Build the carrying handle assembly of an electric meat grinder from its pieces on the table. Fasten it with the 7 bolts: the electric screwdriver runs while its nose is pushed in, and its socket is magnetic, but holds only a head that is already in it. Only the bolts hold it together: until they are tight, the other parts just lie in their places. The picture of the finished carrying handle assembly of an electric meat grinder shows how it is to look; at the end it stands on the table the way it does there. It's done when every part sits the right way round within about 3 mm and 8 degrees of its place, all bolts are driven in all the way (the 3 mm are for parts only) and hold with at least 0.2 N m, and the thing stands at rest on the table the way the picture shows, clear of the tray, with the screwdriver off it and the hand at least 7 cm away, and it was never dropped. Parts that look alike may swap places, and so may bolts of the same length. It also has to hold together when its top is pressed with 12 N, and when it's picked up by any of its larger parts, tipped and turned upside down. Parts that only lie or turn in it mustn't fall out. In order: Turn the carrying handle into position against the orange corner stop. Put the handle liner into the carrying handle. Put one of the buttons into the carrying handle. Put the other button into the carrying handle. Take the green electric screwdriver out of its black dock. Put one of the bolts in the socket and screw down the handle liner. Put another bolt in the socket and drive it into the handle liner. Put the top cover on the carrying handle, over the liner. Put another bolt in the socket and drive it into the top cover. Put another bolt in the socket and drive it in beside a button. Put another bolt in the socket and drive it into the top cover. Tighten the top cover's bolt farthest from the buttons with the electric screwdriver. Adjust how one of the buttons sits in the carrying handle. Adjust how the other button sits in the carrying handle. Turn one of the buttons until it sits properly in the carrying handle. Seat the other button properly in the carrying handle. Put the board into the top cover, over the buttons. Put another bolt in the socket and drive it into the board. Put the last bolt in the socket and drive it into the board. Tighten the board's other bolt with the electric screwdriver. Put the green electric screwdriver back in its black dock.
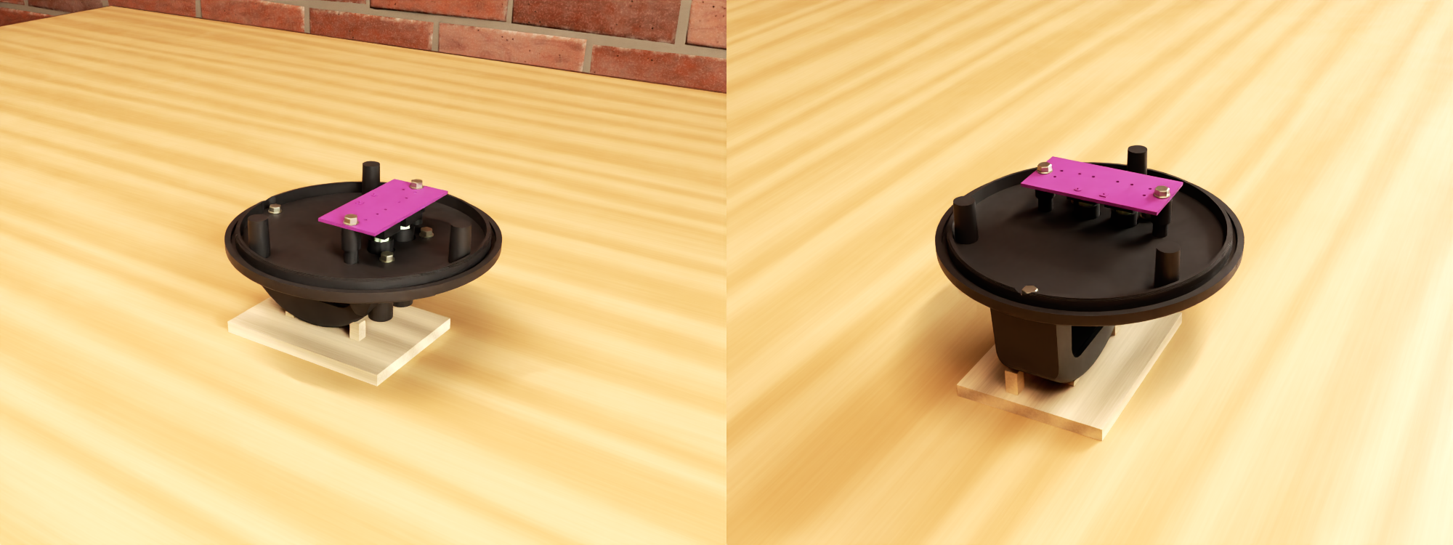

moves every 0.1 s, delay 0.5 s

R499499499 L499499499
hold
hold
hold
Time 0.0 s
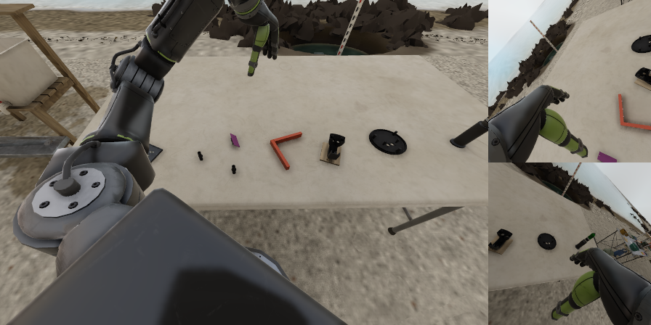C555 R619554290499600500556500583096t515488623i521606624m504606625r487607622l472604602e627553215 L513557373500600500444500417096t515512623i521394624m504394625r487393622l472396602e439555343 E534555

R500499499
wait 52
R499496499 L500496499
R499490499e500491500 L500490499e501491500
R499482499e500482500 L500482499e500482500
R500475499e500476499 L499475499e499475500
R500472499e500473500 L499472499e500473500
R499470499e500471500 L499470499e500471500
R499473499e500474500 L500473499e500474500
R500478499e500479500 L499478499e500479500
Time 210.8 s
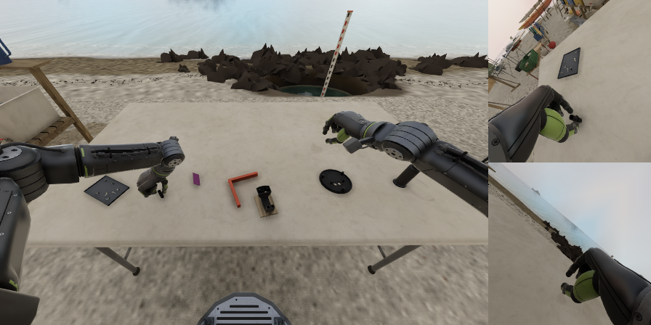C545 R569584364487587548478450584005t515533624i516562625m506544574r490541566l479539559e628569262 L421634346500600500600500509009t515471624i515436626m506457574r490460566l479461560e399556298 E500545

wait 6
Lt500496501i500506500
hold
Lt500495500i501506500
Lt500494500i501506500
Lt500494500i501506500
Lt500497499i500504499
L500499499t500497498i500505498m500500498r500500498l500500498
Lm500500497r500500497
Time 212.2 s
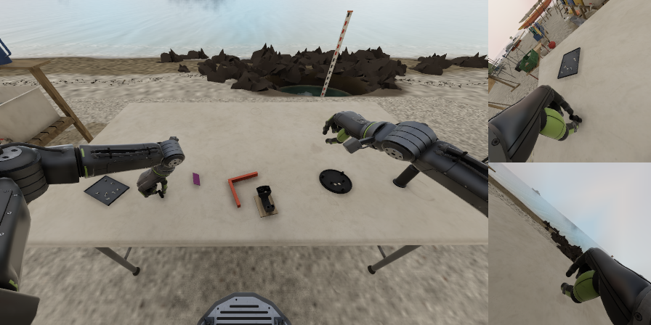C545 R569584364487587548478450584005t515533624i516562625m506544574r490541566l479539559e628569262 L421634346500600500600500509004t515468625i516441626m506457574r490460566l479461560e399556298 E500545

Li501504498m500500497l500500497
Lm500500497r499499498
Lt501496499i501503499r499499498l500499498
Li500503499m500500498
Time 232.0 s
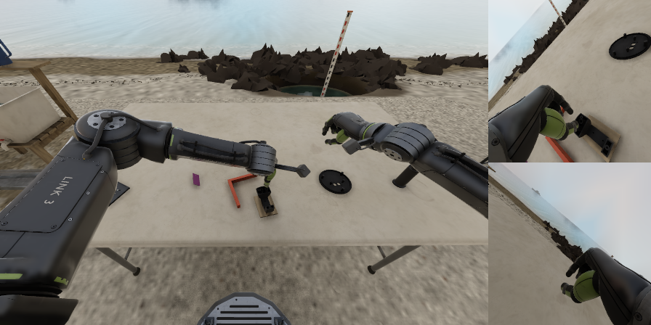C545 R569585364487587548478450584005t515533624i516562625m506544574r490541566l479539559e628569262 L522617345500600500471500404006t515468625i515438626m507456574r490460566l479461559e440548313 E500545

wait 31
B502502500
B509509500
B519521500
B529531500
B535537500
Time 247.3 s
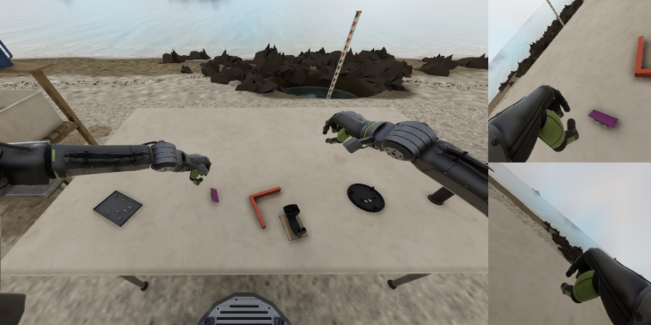C544 R569585367488587548479450584005t515533624i516562625m506544574r490541566l479539559e627570265 L463627357500600499465499406006t518469607i518438608m506456574r490460566l479461560e393551297 E500545

L511517491500480500500
L506511495501488500500
L502506498500494500500
hold
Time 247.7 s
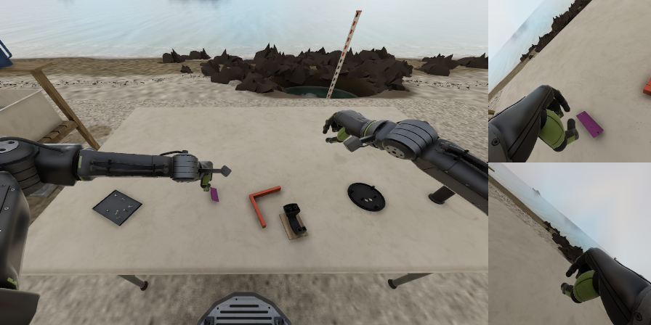C545 R567582366487587548478450584005t515533624i516562625m506544574r490541566l479539559e626567264 L468630350500600500506500400006t518469607i518438608m506456574r490460566l479461560e401554301 E500545

hold
hold
L499499499
hold
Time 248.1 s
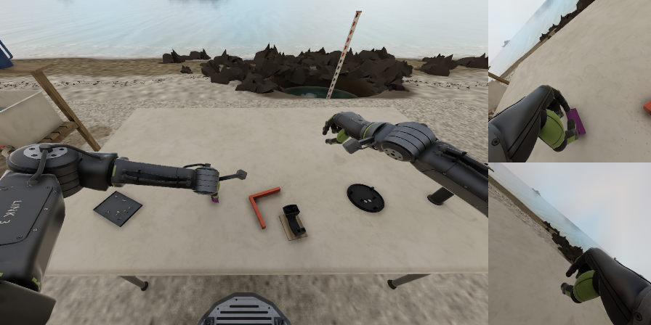C545 R566585365487587548478450584005t515533624i516562625m506544574r490541566l479539559e626570264 L471638347500600500527500404006t518469607i518438608m506456574r490460566l479461560e408562304 E500545

L499500499
L499503499
L499506498
L499509499
L498510499
L497508499
L497504499
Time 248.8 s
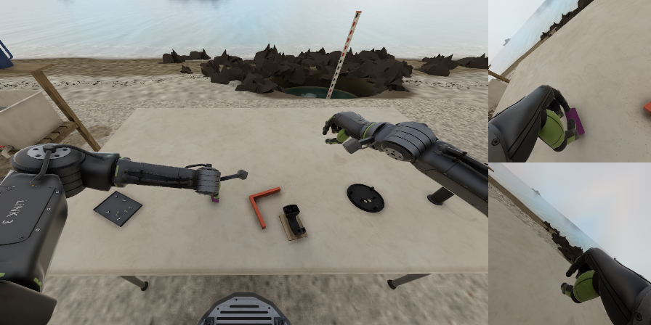C545 R566585365487587548478450584005t515533624i516562625m506544574r490541566l479539559e626570264 L471638347500600500527500404006t518469607i518438608m506456574r490460566l479461560e408562304 E500545

L497501499
L496499498
L496499498
L496499498
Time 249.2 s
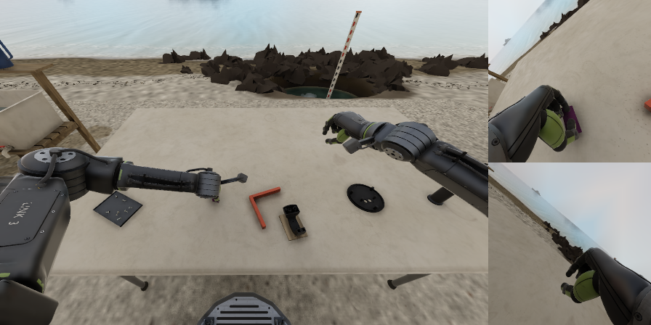C545 R566585365487587548478450584005t515533624i516562625m506544574r490541566l479539559e626570264 L471642347500600500527499404006t518469607i518438608m506456574r490460566l479461560e408565304 E500545

L496499498
L496499498
L496499499
L496499499
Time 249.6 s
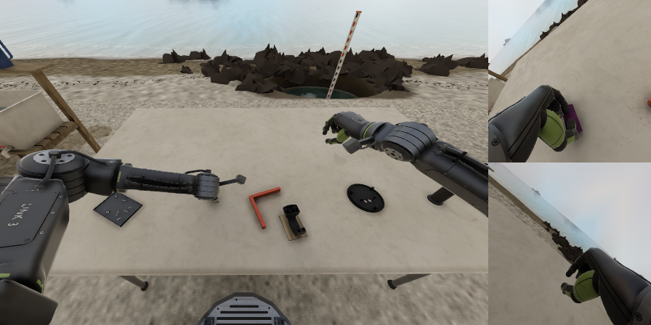C545 R566585365487587548478450584005t515533624i516562625m506544574r490541566l479539559e626570264 L469643346500600500528500404006t518469607i518438608m506456574r490460566l479461560e407565303 E500545

L495499499t499500499
L495500499
L496500499
L497499498
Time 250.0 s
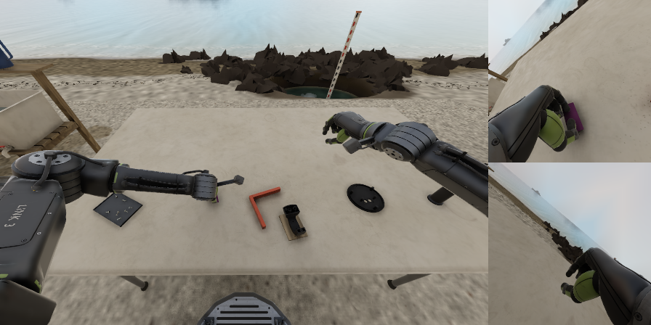C545 R566585365487587548478450584005t515533624i516562625m506544574r490541566l479539559e626570264 L468643346500600500527500404006t518469607i518438608m506456574r490460566l479461560e406565303 E500545

L497500498
L497500498
L497500498i500499501
L497501498
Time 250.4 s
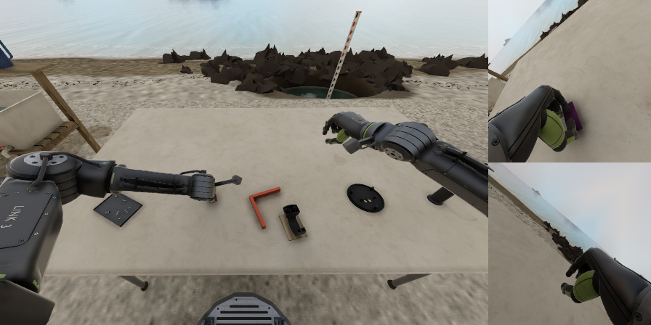C544 R568586367488587548479450584005t515533624i516562625m506544574r490541566l479539559e627570265 L468644349500600500526500404006t517468606i518438607m506456574r490460566l479461560e406565306 E500545

L497501498
Lt500500501
Li499499501
hold
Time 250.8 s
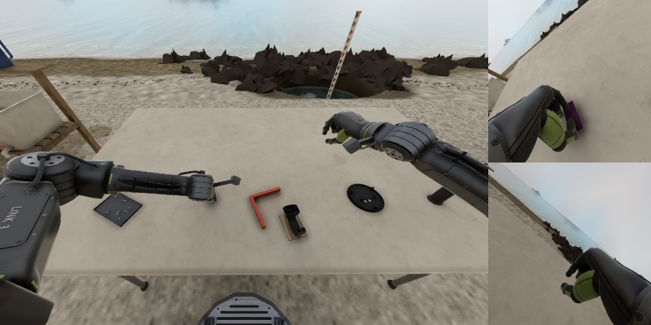C545 R566585365487587548478450584005t515533624i516562625m506544574r490541566l479539559e626570264 L466643346500600500527500404006t517468606i518438607m506456574r490460566l479461560e404565302 E500545

L499499499
L499496499
L499491499i499499501
L500485499
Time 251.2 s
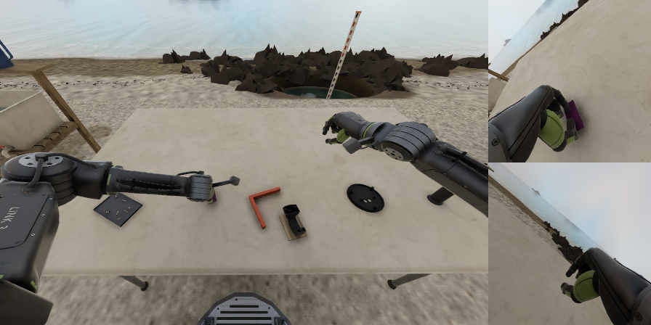C545 R566585365487587548478450584005t515533624i516562625m506544574r490541566l479539559e626570264 L465643345500600500527500404006t517468606i518438607m506456574r490460566l479461560e403565301 E500545

L500479499i500500499
L500478499e498486500
L499485499
L499495499
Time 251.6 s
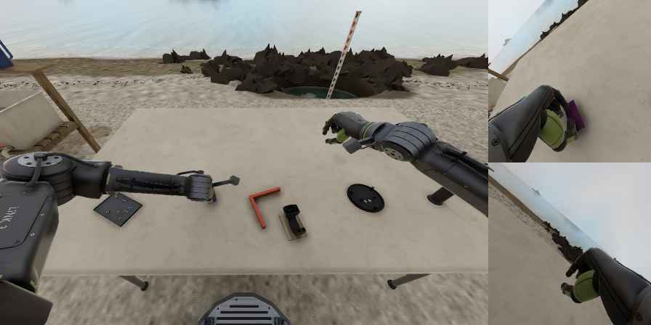C545 R566585365487587548478450584005t515533624i516562625m506544574r490541566l479539559e626570264 L465641345500600500527499404007t517468607i518437608m506456574r490460566l479461560e403564301 E500545

hold
hold
hold
hold
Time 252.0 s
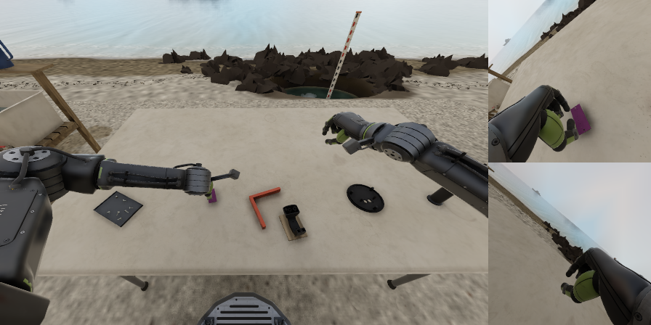C544 R568586367487587548479450584005t515533624i516562625m506544574r490541566l479539559e627570265 L467635348500600500526500404007t517469607i518437607m506456574r490460566l479461560e404560305 E500545

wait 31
Li500500501
Lt501504506i499494509m499499505r500501502
Lt501515515i497480517m498492528r499501518l501503507
Lt501530517i499467515m497466546r498487542l500497531
Lt501537510i503469507m497442542r497451552l496469547
Lt498527502i505479500m499447522r498438535l492438535
Lt497514498i505491499r499449512l491442512
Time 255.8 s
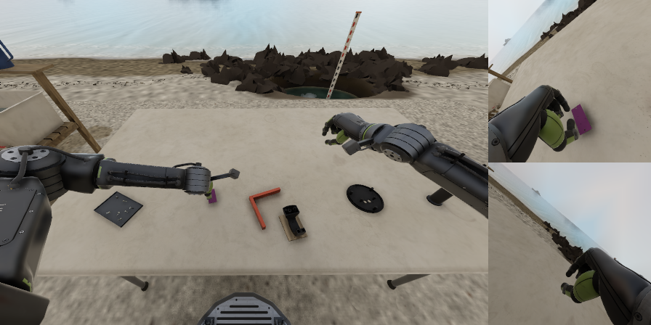C544 R569587367488587548479450584005t515533624i516562625m506544574r490541566l479539559e627571265 L467635348500600500526500404008t517469608i517435610m506456575r490460567l479461560e404561305 E500545

Lt497505498i502496499m501489499r500477500l497468495
Li501499500r500490498l500488494
Ll501494497
hold
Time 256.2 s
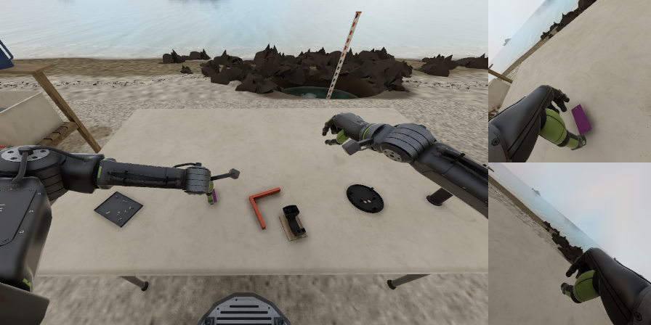C544 R569587367488587548479450584005t515533624i516562625m506544574r490541566l479539559e627571265 L467636348500600500526499404091t518507625i519398625m503405626r487419623l475432609e404561305 E500545

L498497499500501500500
L494494499
L484492497500504500500
L472492495500507500500
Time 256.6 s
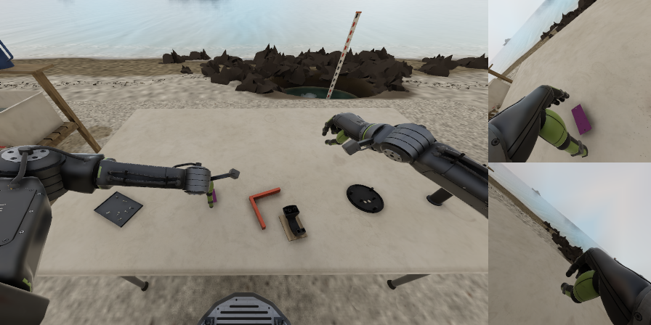C544 R569587367488587548479450584005t515533624i516562625m506544574r490541566l479539559e627571265 L467635348500600500526500404096t515512623i521394624m504394625r487394622l472397603e404561305 E500545

L461493493500509500500
L454495493500511500500e459490463
L450496492501512500500
L450497492500512500500
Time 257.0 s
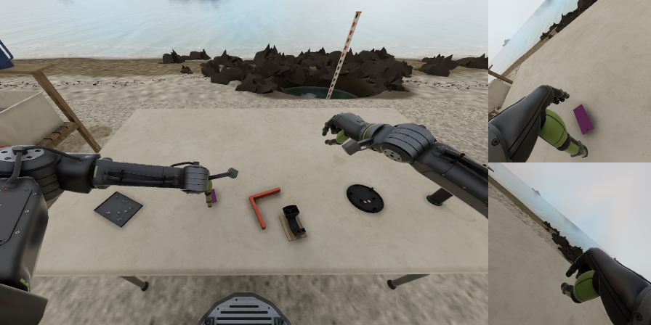C545 R566586365487587548478450584005t515533624i516562625m506544574r490541566l479539559e626570264 L462633345500600499525499403096t515512623i521394624m504394625r487393621l472396602e399559299 E500545

L450497491500512500500
L451495491500512500500
L452494490500512500500
L453495491500512500500
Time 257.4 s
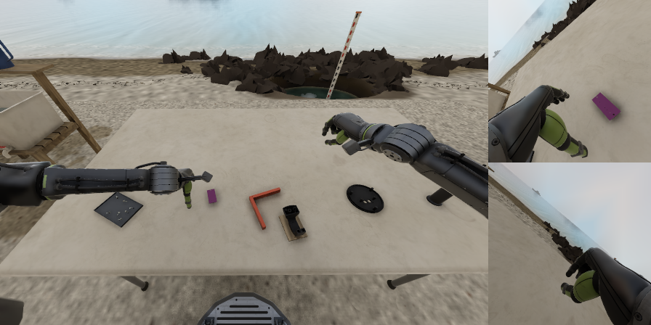C545 R571582365487587548478450584005t515533624i516562625m506544574r490541566l479539559e630566263 L449627343500600500508500400096t515512623i521394624m504394625r487393621l472396602e387552285 E500545

L453496492500512500500
L453496491500513500500
L453496491500513500500
L452497491500512500500
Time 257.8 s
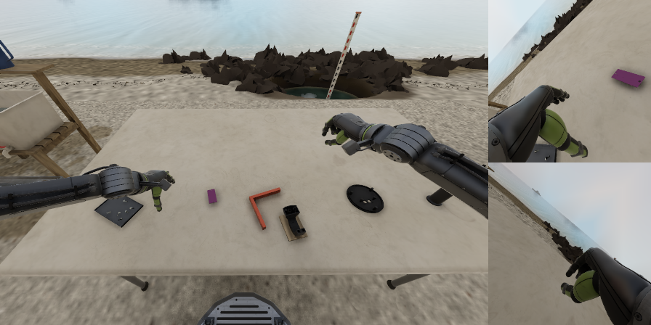C545 R571583365487587548478450584005t515533624i516562625m506544574r490541566l479539559e631567263 L428626339500600500490500400096t515512623i521394624m504394625r487393621l472396602e375550264 E500545

L454498491500512500500
L458499492500511500500
L468502494500509501500
L481504497501506501500
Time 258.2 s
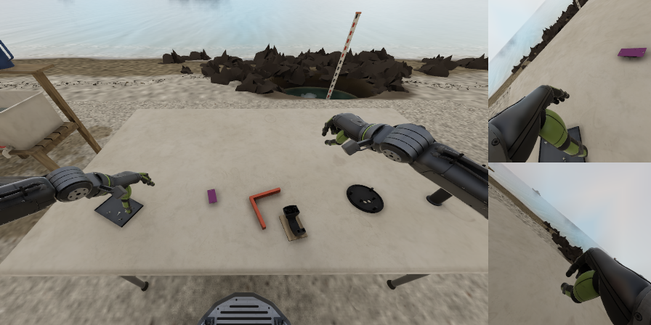C545 R565590365487587548478450584005t515533624i516562625m506544574r490541566l479539559e624574263 L401632334500600500472500404096t515512623i521394624m504394625r487393621l472396602e364558247 E500545

L492504498
hold
L500499499
hold
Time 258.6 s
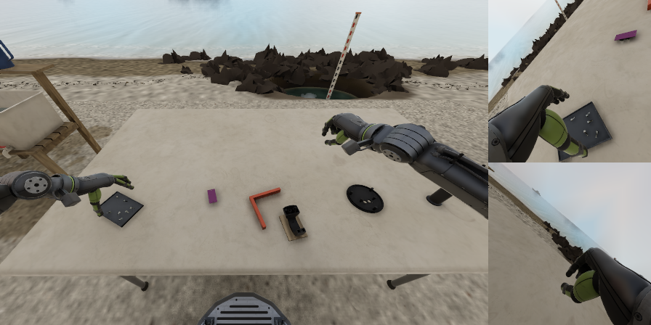C545 R565590365487587548478450584005t515533624i516562625m506544574r490541566l479539559e625574263 L383632332500600500458500409096t515512623i521394624m504394625r487393621l472396602e364559240 E500545

hold
hold
hold
hold
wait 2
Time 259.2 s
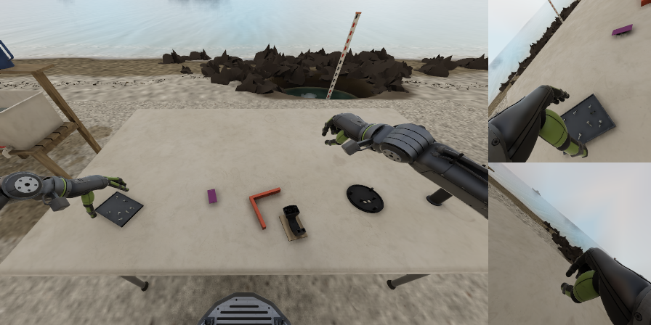C545 R565590365487587548478450584005t515533624i516562625m506544574r490541566l479539559e625574263 L381633331500600500456500410096t515512623i521394624m504394625r487393621l472396602e364559240 E500545

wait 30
L501502500
L501507501
L501513502499500500500
L502518503
L503519502
L502515501
L501510500
L500507499
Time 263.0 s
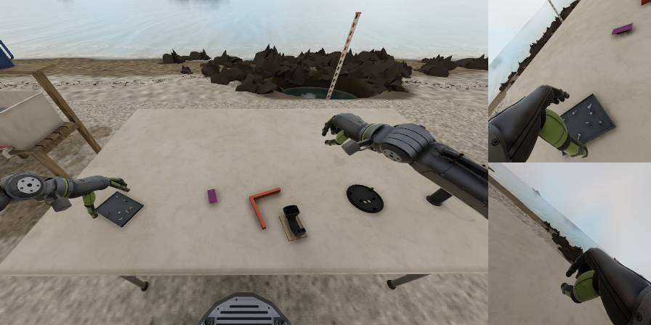C545 R565590365487587548478450584005t515533624i516562625m506544574r490541566l479539559e625574263 L381636332500600500456500410096t515512623i521394624m504394625r487393621l472396602e364559243 E500545

L500503499
hold
hold
hold
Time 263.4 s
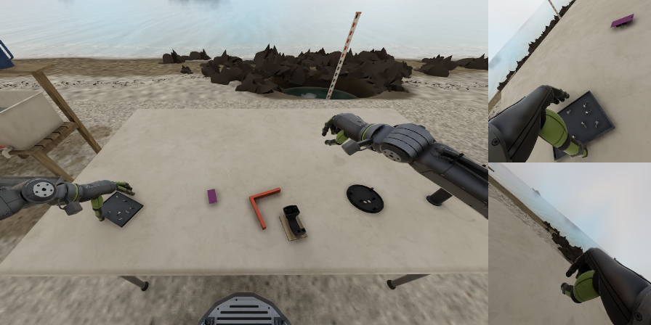C545 R565590365487587548478450584005t515533624i516562625m506544574r490541566l479539559e625574263 L382643333500600499456499410096t515512623i521394624m504394625r487393621l472396602e364560247 E500545

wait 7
L501500499
L501501499
L501501499
L500501500
L501502500
L501502500
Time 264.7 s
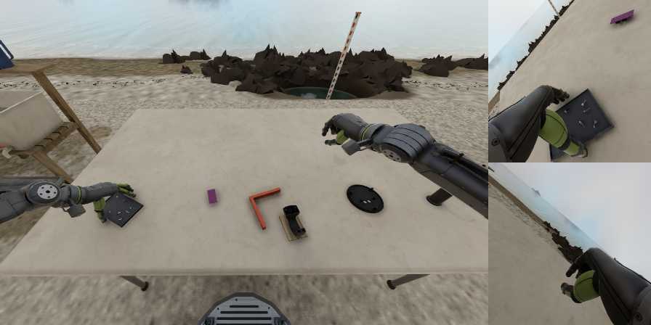C545 R565590365487587548478450584005t515533624i516562625m506544574r490541566l479539559e625574263 L382645333500600500456500410096t515512623i521394624m504394625r487393621l472396602e364560247 E500545

L501502499
L501502499
L500499499m500500501
hold
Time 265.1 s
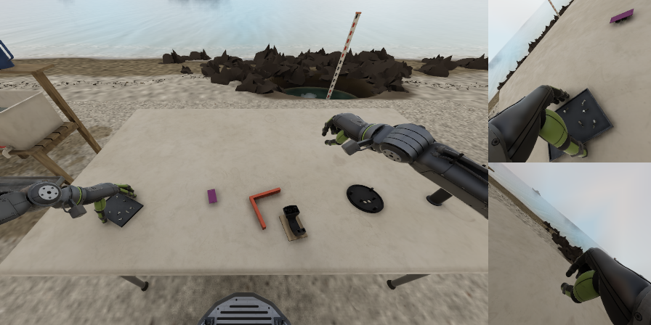C545 R565590365487587548478450584005t515533624i516562625m506544574r490541566l479539559e625574263 L382646333500600499456500410096t515512623i521394624m504394625r487393621l472396602e365560248 E500545

hold
hold
hold
hold
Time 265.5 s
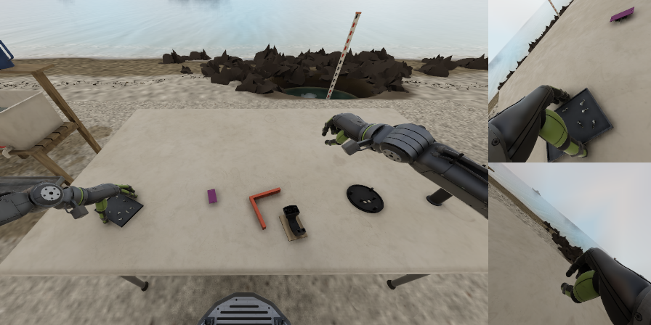C545 R565590365487587548478450584005t515533624i516562625m506544574r490541566l479539559e625574263 L382647333500600500456500410096t515512623i521394624m504394625r487393621l472396602e365560248 E500545

hold
L501499499
hold
L500498498500499500500
L500497498
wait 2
L501498499
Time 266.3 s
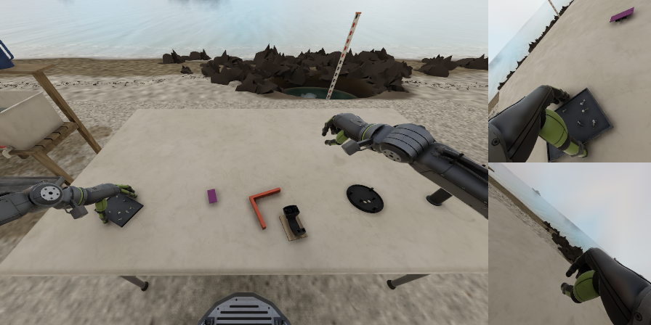C545 R565590365487587548478450584005t515533624i516562625m506544574r490541566l479539559e625574263 L382647333500600500456500410096t515512623i521394624m504394626r487393621l472396602e365560248 E500545

hold
hold
hold
Lt500497501i500503501m500504499r500504500l500502501
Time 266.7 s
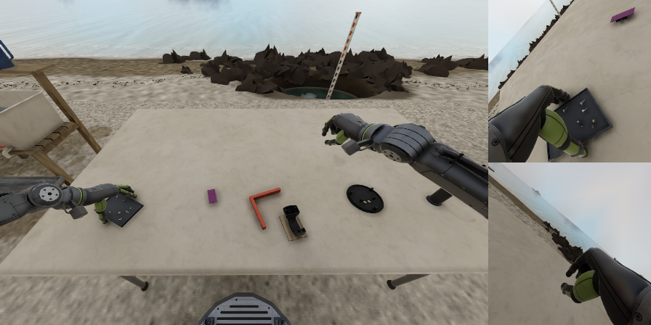C545 R565590365487587548478450584005t515533624i516562625m506544574r490541566l479539559e625574263 L382646333500600500457500410096t515512623i521394624m504394626r487393621l472396602e365560247 E500545

hold
Lt500492502i500508501m500504500r500506500l500502501
Lm500506500r500506500
Lt500496501i500501500m500501500l500504502
Lt500493501i500501501m500501500r500504500l501505503
L500499499t500491502i500502502
Li500504501m500502500r500502500
Li500505501m500503501l500501501
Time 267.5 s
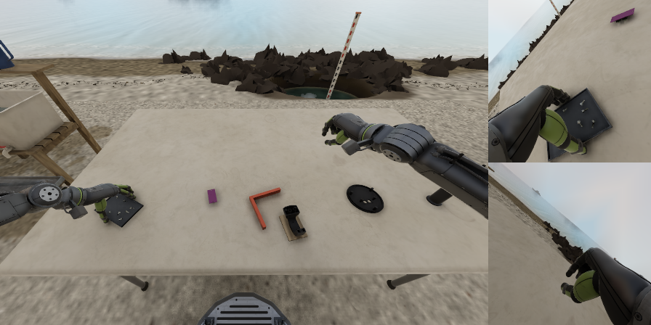C545 R565590365487587548478450584005t515533624i516562625m506544574r490541566l479539559e625574263 L382646333500600500457500410091t515507624i521401625m504399625r487400621l472398604e364560247 E500545

Lt500493501
Lt500493501i500501500m500501500
hold
Lr500498500l500497499
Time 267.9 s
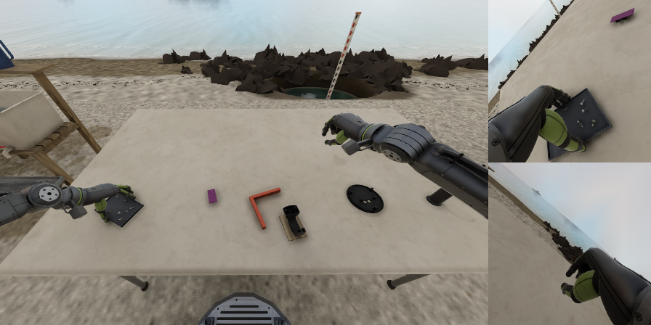C545 R565590365487587548478450584005t515533624i516562625m506544574r490541566l479539559e625574263 L382646332500600500457500410089t515504625i521401626m504400625r487404621l473403606e364560247 E500545

Lr500501500l500499499
Lr500499500l500498499
hold
hold
hold
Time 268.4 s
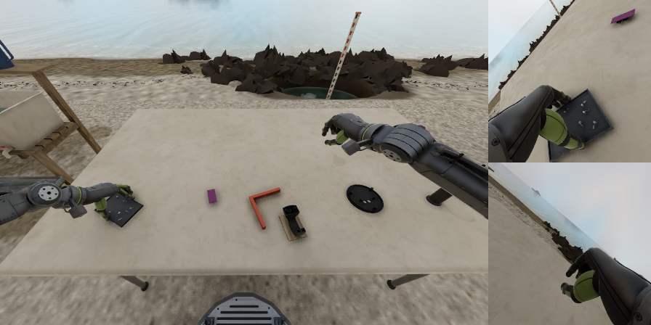C545 R565590365487587548478450584005t515533624i516562625m506544574r490541566l479539559e624574263 L382645333500600500457500410083t515501625i521404627m504402625r487404621l473405607e364560247 E500545

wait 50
Lr500501500l500501501
hold
hold
hold
hold
hold
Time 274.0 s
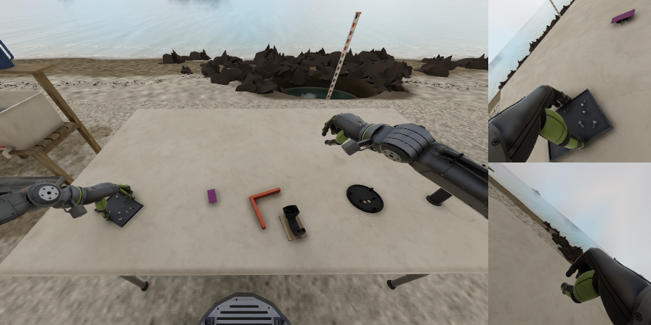C545 R565590365487587548478450584005t515533624i516562625m506544574r490541566l479539559e624574263 L382645333500600500457500410082t515501625i521404627m504402625r487403621l472403606e364560247 E500545

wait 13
L501502497500502500500
L504502497500504500500
L507501496500506500500r500499500l499497499
L511501495500509500500
L513502494500511500500
L515502494499512499500r500501500l500501500
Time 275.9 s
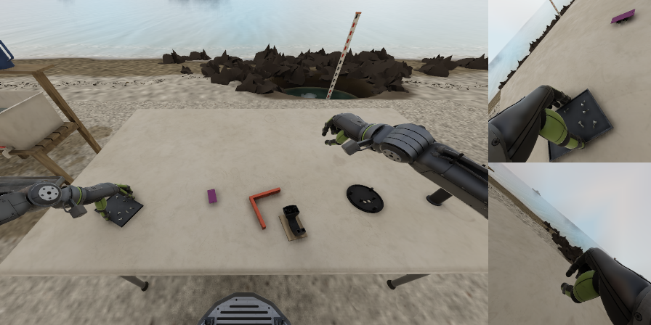C545 R565590365487587548478450584005t515533624i516562625m506544574r490541566l479539559e624574263 L382645333500600500457500410083t515501625i521404627m504402625r487404621l473405607e364560247 E500545

L515501494499512499500
L513501494500511500500r500499500l500499500
L510502494500509500500
L507502495500506500500
